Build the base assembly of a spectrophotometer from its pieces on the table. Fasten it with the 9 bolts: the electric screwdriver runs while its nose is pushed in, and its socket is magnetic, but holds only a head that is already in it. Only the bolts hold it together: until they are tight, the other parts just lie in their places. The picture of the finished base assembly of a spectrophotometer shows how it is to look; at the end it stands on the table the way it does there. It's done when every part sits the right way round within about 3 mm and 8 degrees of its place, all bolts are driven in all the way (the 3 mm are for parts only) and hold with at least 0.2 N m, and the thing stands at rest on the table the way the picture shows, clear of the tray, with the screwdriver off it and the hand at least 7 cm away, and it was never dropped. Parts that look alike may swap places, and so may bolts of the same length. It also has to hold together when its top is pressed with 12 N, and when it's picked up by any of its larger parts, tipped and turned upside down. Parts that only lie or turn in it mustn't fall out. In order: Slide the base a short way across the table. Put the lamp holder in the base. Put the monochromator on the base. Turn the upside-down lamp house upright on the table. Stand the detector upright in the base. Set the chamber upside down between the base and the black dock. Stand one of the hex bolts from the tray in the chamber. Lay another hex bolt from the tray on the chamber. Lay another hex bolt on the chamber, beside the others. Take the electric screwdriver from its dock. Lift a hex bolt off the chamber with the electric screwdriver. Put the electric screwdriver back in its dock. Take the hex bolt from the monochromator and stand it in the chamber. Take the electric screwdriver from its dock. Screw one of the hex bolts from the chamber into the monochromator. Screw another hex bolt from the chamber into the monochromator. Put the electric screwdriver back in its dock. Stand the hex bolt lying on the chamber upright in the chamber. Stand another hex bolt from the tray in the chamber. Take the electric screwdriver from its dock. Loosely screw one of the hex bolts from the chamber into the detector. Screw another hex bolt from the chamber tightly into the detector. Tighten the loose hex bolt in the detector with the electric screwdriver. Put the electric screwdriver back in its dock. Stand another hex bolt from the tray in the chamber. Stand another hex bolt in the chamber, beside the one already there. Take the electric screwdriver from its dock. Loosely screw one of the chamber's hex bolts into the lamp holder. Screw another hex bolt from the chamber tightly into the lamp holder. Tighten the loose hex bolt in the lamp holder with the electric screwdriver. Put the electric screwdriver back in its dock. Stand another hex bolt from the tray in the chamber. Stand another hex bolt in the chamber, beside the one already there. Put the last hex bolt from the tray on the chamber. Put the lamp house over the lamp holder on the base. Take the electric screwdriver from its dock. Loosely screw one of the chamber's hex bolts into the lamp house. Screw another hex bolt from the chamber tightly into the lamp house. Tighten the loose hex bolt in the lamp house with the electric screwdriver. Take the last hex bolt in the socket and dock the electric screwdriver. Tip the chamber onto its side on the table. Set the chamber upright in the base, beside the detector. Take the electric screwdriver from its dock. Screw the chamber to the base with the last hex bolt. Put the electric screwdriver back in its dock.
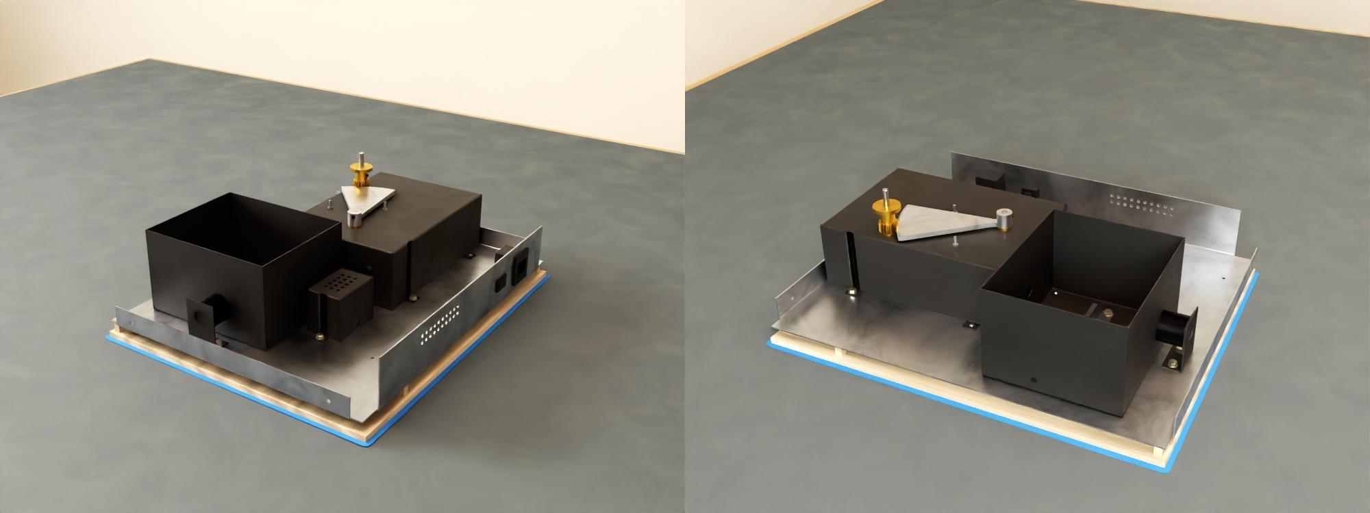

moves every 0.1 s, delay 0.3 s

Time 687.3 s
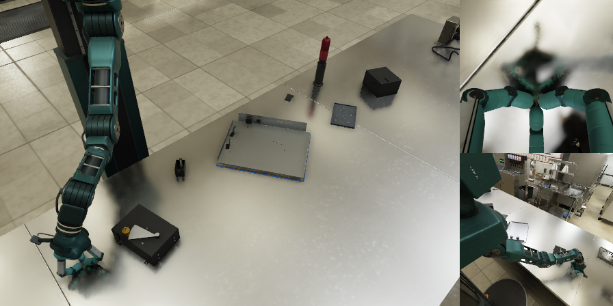C544 R395733380501600500553499585008t500487635i511506634m489506634e402678461

Rm502499499
hold
Rt500502499i498499499m503498499
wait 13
R500500500
R500499500
R500497500
R500495500
R500494500
R500494500
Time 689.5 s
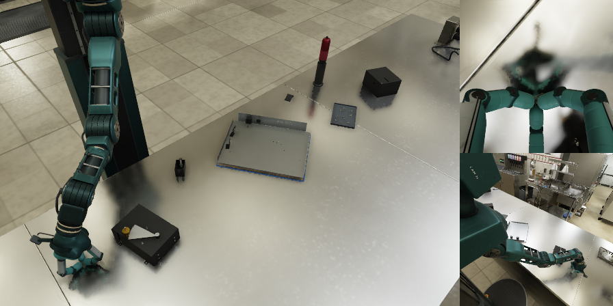C544 R395733380501600500553499584006t500488635i510506635m490505635e402678461

R500495499
hold
hold
hold
